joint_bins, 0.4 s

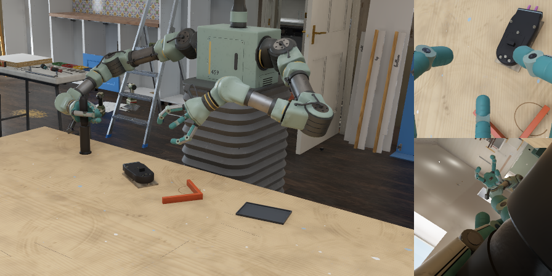R joints 34 71 -61 72 -30 94 -58, 434 -359 164, 24 97 0, -97 24 0, 25, tips 0 27 135, 12 12 155, -15 8 155. L joints 55 46 -58 126 -132 64 -101, 482 54 206, 38 -70 -60, -89 -45 -3, 70, tips 0 43 146, 37 -21 145, -37 -22 145. Torso joints 354. Base. Camera 1760 1157 689, -77 -57 -29, -60 80 3

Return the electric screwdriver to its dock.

128 128 128 127 128 129 128 211 125 48 146 167 150 124 86 154 123 128 128 128 128 128 128 128 124 128 128 128 128 128 128 128 128 128 128 128 128 128
